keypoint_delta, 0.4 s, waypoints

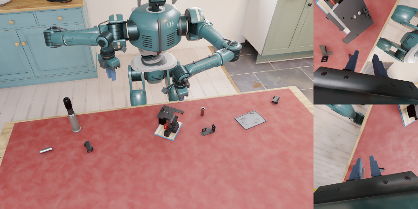R -238 755 1032, 0 100 1, 73 0 -68, 22. L 106 843 989, 4 92 39, -30 -36 89, 39. Base. Camera 1029, -1 68 74, 100 1 0

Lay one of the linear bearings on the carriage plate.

R501501500499499500499499500 L576522487411448530463478575 B500500500
